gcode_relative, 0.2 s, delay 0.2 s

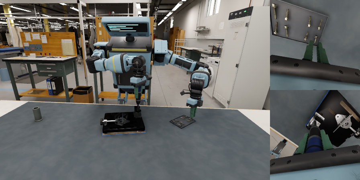R 481 88 933, 0 0 -100, 86 -50 0, 31. L 466 443 803, 1 0 -100, -67 74 0, 12. Base. Camera 1337 122 1271, -94 -6 -33, -7 100 1

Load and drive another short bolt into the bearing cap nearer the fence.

T1 G91 G1 X0.0 Y0.0 Z0.0 A0.0 B0.0 C0.0 S0.2
T2 G91 G1 X-0.3 Y-0.1 Z-3.7
